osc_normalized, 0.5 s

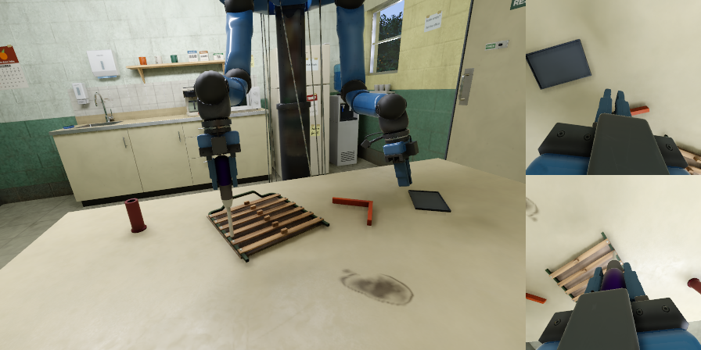R 652 -250 197, 12 3 -99, 18 -98 0, 37. L 523 261 113, 19 18 -96, 70 -71 0, 11. Base. Camera 1224 -130 412, -94 -4 -33, -2 100 -8

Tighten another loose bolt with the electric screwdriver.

[-0.033, 0.002, -0.044, 0.000, 0.000, 0.000, 0.42, 0.000, 0.000, 0.000, 0.000, 0.000, 0.000, 0.77, 0.000, 0.000, 0.000]
